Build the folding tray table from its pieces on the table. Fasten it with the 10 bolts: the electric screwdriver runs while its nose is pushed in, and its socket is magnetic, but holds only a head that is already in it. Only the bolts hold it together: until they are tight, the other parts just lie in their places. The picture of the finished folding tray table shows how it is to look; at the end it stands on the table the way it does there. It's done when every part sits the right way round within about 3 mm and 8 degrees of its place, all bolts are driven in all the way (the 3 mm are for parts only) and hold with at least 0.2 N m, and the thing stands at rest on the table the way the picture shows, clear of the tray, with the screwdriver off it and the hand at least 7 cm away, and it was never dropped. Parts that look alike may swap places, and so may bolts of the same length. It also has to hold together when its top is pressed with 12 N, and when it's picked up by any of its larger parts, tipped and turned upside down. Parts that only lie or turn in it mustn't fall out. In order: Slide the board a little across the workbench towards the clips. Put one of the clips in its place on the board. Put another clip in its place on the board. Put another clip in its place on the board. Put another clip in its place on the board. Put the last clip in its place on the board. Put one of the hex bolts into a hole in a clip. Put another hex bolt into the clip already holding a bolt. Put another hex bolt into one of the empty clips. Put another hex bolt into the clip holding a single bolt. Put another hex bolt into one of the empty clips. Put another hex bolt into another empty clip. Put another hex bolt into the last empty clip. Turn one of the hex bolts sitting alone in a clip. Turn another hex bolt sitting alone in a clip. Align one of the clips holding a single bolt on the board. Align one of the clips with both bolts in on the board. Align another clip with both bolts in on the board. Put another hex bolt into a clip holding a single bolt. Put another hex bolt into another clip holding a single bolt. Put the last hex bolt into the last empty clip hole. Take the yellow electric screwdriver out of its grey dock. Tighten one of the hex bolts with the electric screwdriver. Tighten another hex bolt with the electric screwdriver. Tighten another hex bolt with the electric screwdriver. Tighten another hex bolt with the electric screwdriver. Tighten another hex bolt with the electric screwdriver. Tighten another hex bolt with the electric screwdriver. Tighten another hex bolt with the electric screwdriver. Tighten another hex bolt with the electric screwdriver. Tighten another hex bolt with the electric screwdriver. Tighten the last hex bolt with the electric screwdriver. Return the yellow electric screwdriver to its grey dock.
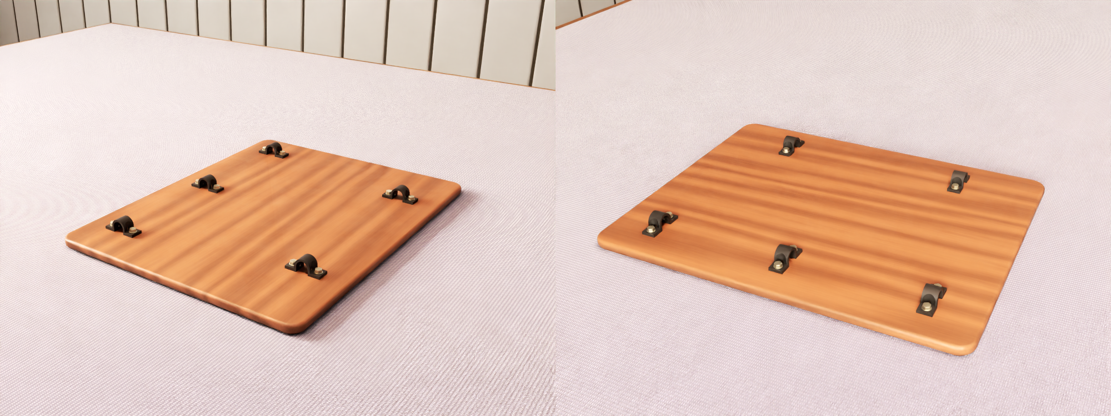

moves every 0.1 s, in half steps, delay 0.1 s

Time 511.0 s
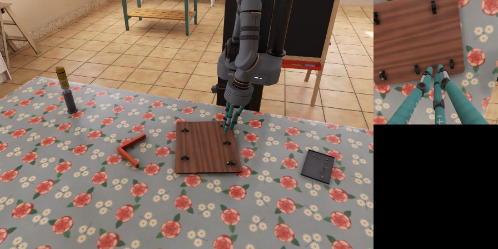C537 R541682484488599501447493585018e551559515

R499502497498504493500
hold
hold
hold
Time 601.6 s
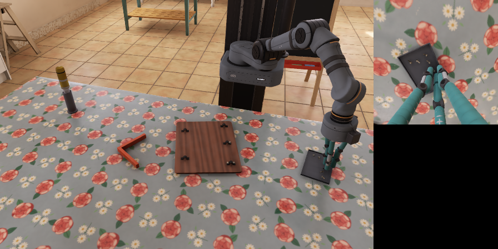C537 R627689434508600496598491483014e606589487

hold
hold
hold
hold
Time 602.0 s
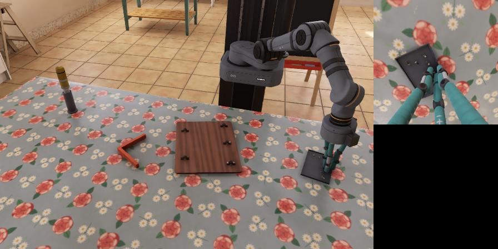C537 R627689434508600496598491483014e606589487

hold
hold
hold
hold
hold
R500502500
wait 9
R500502500
hold
hold
hold
hold
hold
hold
hold
hold
R500502500500500500493
hold
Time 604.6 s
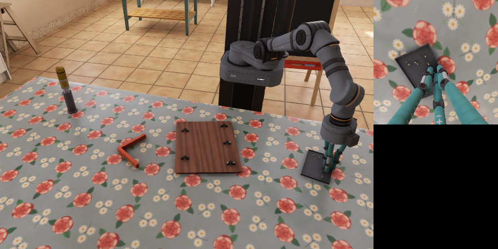C537 R627689434509600496598491483012e606589487

hold
R500502500
hold
hold
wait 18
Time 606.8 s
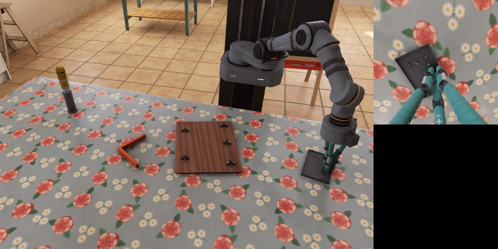C537 R627690434508600496598491483010e606589487

hold
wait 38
R500498500
R500486500
R495472503501494504500
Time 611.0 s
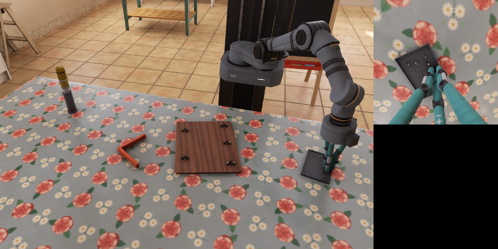C537 R627689434508600496598491483010e605589488

R482460511501480511500
R466462521505464518500
R454476527509450524500
R444492531512442527500
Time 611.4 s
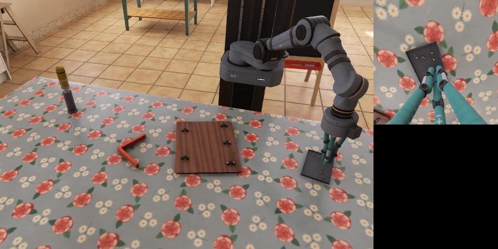C537 R622681437499600498600501502010e605585490

R437498535516438528500
R432500537521438527500
R432502537523438526500
R434502538527438527500
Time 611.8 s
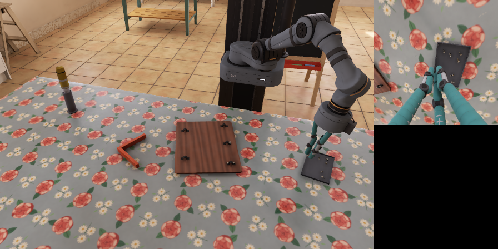C537 R606681445476597506584517552010e605584490

R435500538530438526500
R437498541535440523500
R435498538537442522500
R432500535541444523500
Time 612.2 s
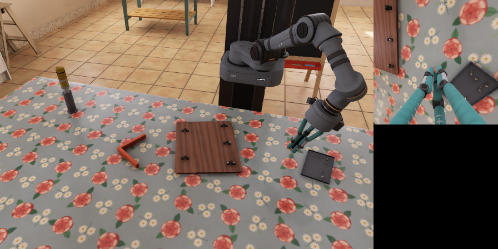C537 R594680452458590512554514583010e606584490

R436500536543446522500
R437500539546448521500
R435502538548450519500
R434504536551452518500
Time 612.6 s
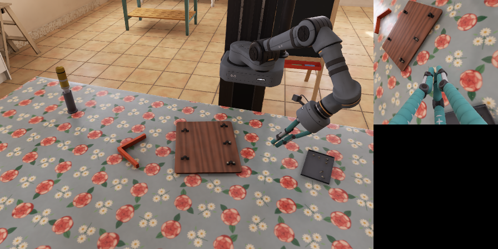C537 R579680461437575519512486598009e607587488

R434502536553454517500
R436500536556458516500
R437498539558462514500
R435500538560464515500
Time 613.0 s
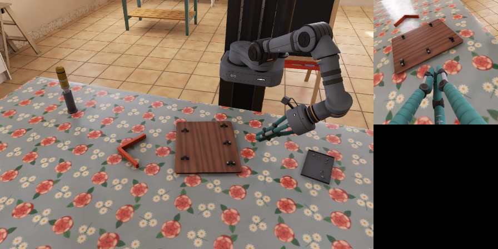C537 R565680468422558524486447584009e607592485

R434498536563466514500
R435498534563470512500
R435502534563474512500
R439506533562478511500
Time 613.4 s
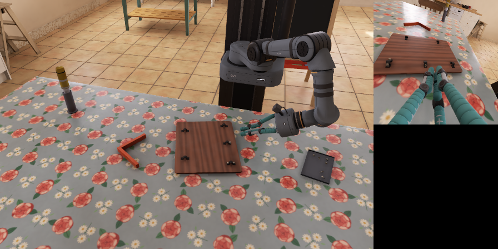C537 R552680475413541527477417551009e605600481

R447508529556482509500
R456508526544488508500
R469514519532492506500
R482520511520496504500
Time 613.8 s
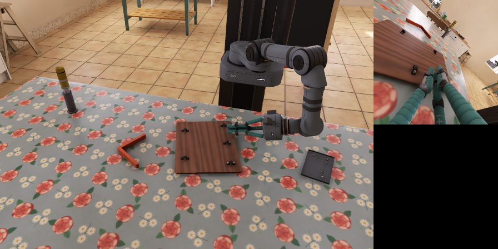C537 R541683481407522529480403512009e603610477

R492522504
R497520501
hold
hold
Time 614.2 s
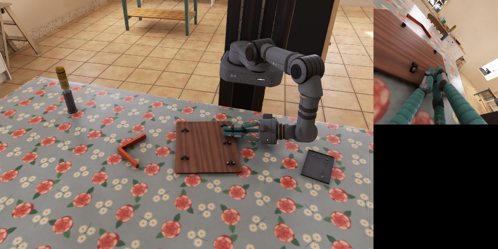C537 R540686482406520529481402508009e603615476

hold
hold
hold
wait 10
R500504500
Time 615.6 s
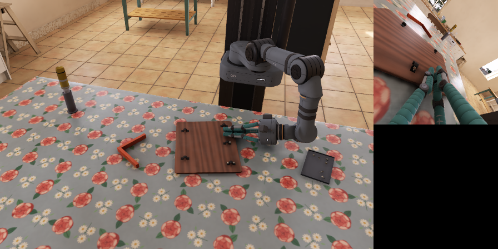C537 R540687482407521529481402508009e603614476

R500506500
hold
hold
hold
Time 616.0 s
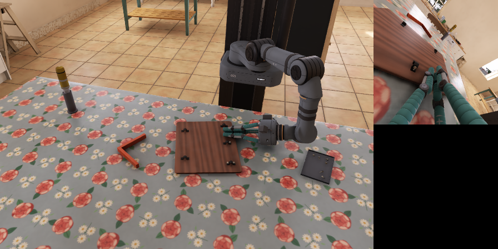C537 R540687482406520529481402508009e603615476

hold
hold
hold
hold
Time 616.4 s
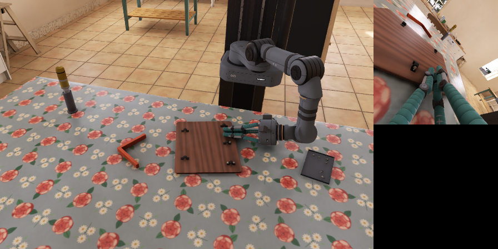C537 R540687482406520529481402508009e603615476

hold
hold
hold
hold
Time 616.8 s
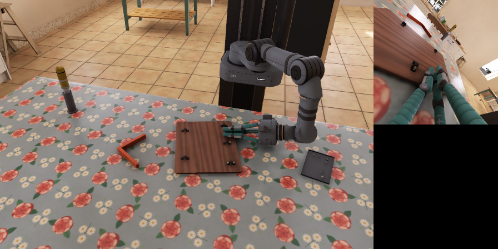C537 R540687482406520529481402508009e603615476

R501504498501500498505
hold
R500502500
hold
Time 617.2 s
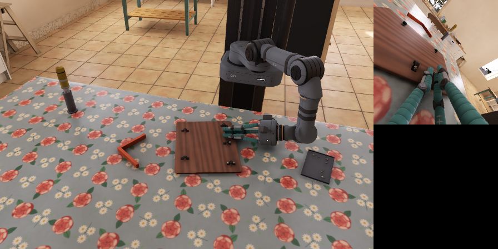C537 R540687482407521529481402508014e603615476

hold
hold
hold
hold
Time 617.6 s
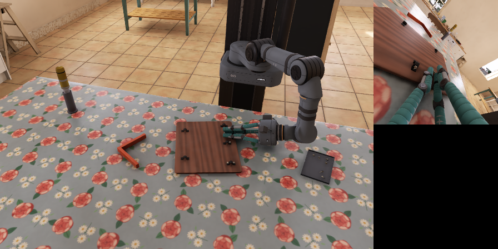C537 R540687482407521529481402508014e603615476

hold
hold
hold
hold
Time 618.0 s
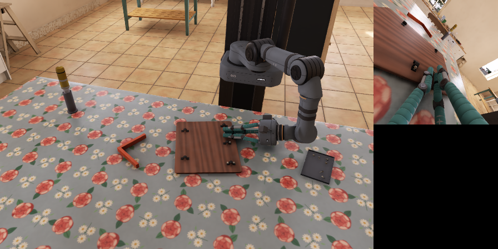C537 R540687482407521529481402508014e603615476

hold
hold
hold
hold
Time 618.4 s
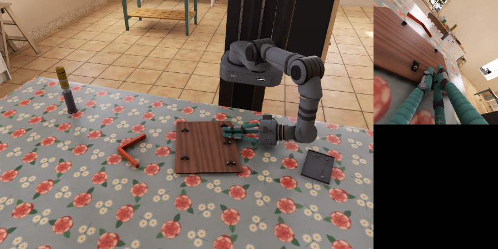C537 R540687482407521529481402508014e603615476

hold
R504490499
R509478499
R511466497489502501500
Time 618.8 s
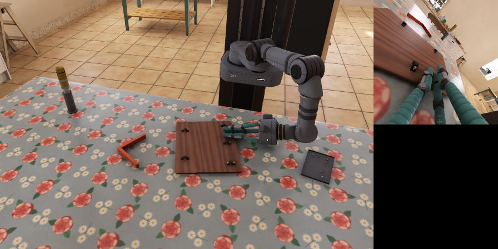C537 R541685482407521529480402508015e603613476

R513460500475504499504
R509468499463510499500
R503484499453514498500
R498496499444518497500
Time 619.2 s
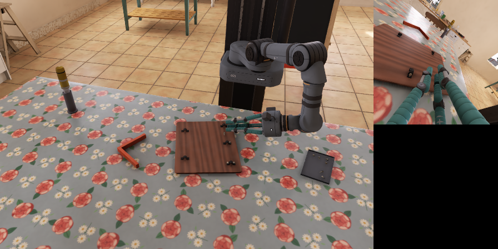C537 R542679481409530528480408534019e602601479

R496500499440522498500
R496500499438526497500
R496502499439528495500
R497502501440530496500
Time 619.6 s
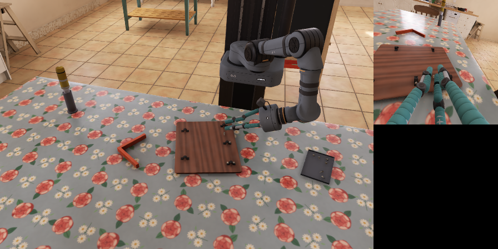C537 R542679481415546526488434574019e597590483

R497500503441534494500
R496500501441536494500
R496502501444538493500
R496502501445540493500
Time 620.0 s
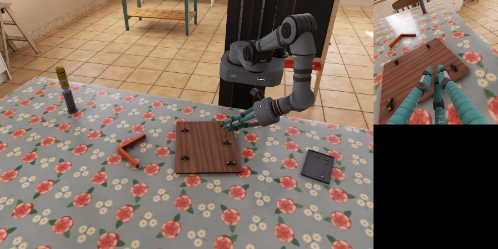C537 R541679482426563523512478597019e590581488

R496500501447542494500
R496500501450544493500
R497500501451546491500
R497500501452548491500
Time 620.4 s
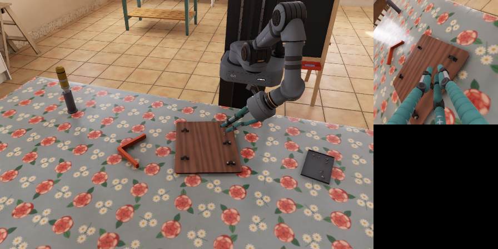C537 R540679482437575520543512589019e582573494

R496502501455550490500
R496504499457552489500
R494502500459554489500
R493502502464554489500
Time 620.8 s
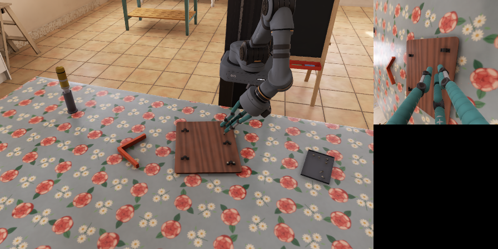C537 R539680482449584517571531563019e574567500

R494502500464554487500
R494502500466556487500
R496500501469558486500
R496502501471560485500
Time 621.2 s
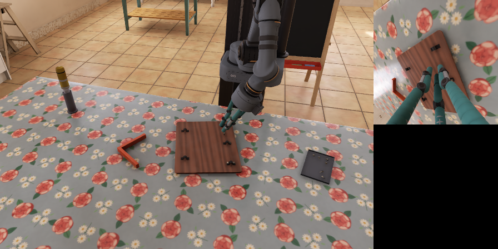C537 R538680482466593512594532513019e567563506

R496504501474560483500
R496504501476560484500
R497502501478562483500
R496502501483562482500
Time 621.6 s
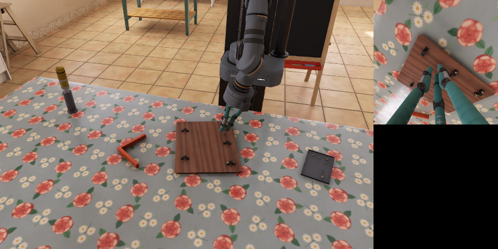C537 R537681482480598507593521470019e559561511

R495504503485562481500
R495504503487562481500
R495502503490560480500
R496502501493550483500
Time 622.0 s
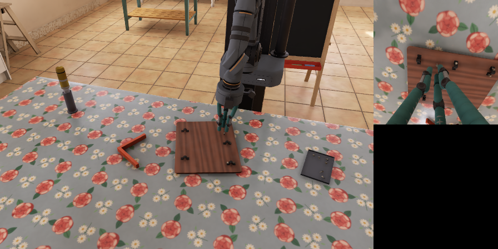C537 R536681483499600503568503426018e552561514

R496502499496538486500
R498502499497528489500
R497500501499522491500
R497500503499514496500
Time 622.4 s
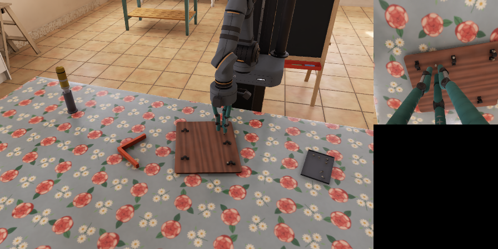C537 R535682483506600501553497415019e547561514

hold
hold
hold
hold
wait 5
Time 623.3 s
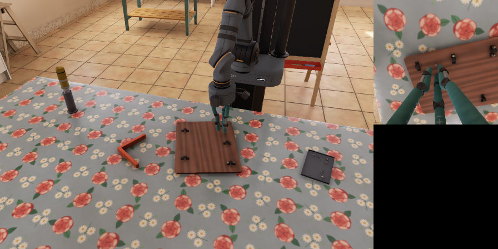C537 R535682483507600500551497414019e547561515

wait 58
R503508499
R503524497
R503532497499500502500
R503522499
hold
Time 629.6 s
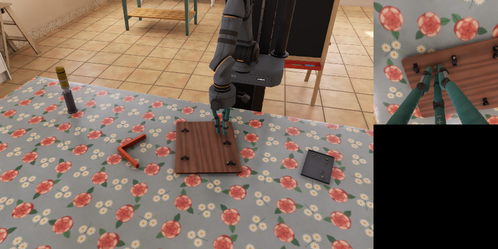C537 R536687483506600500551497414018e546563511

R500500500
hold
hold
hold
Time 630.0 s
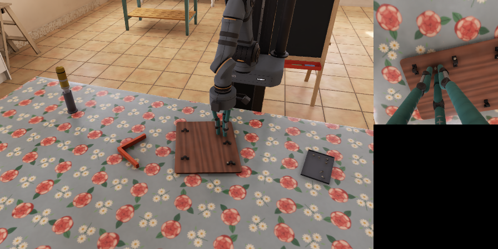C537 R536687483506600500551497414019e546563511

hold
hold
hold
hold
R500500500500500500489
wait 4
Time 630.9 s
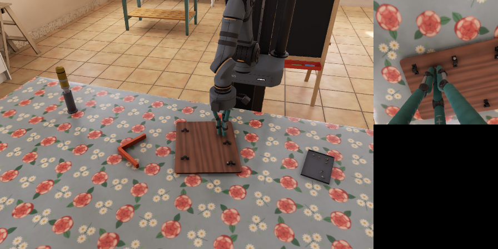C537 R536687483506600500551497414010e546563511

hold
hold
hold
hold
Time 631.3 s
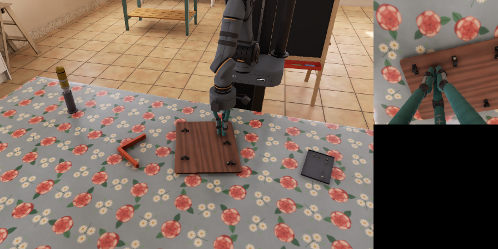C537 R536687483506600500551497414010e546563511

hold
hold
hold
hold
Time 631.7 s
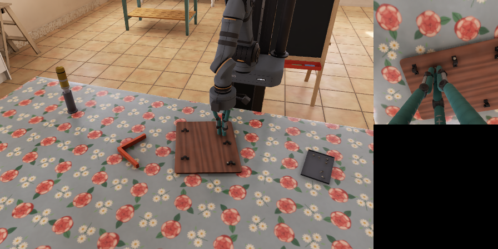C537 R536687483506600500551497414010e546563511

hold
hold
hold
hold
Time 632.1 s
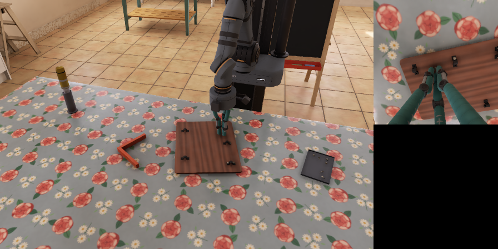C537 R536687483506600500551497414010e546563511

hold
hold
R500492500
R500482500
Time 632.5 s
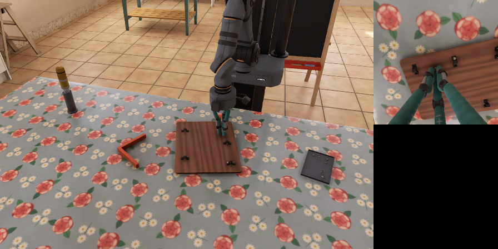C537 R536686483506600500551497414010e546563511

R499476483
R497476461
R498486447501500498500
R497498444
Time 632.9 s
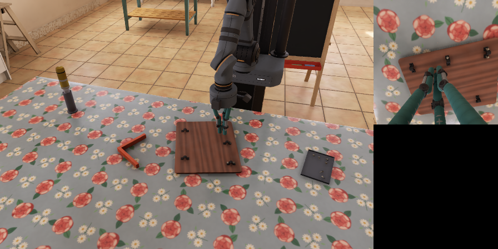C537 R535682476506600500551497414010e547563510

R495502455
R494500471
R496500486
R499500496
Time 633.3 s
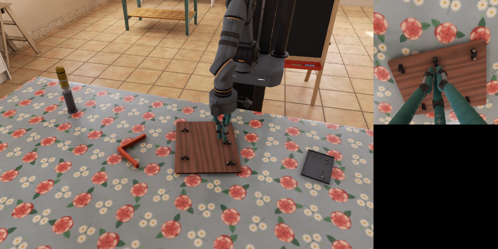C537 R534682469506600501551497414010e546566506

R501500498
hold
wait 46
R500504500
R500514500
